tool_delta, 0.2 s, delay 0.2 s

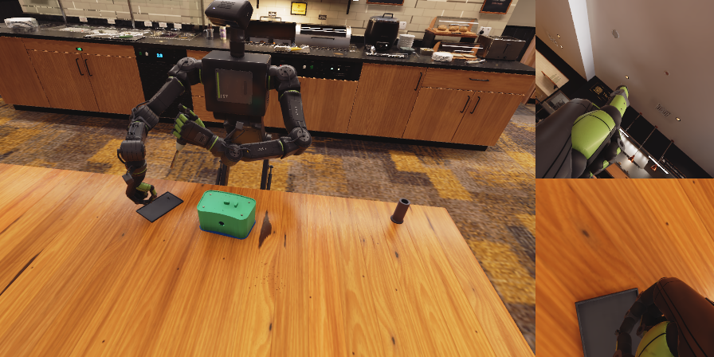R -395 699 778, 51 85 15, -85 53 -7, 0, tips 18 38 106, 19 51 107, 7 43 70, -10 40 63, -22 39 57. L -278 396 890, -68 -29 67, 50 49 71, 0, tips 56 -100 78, 22 -39 74, 5 -35 73, -11 -34 72, -29 -46 78. Base. Camera 748, 3 59 80, 100 -5 0

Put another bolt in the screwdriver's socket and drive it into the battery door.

R486490494541499452500t500501500i500500500m500500501r500500500l500500500 L505511524498505507500t500500500i500499497m500497495r500498496l500500499 B500500500
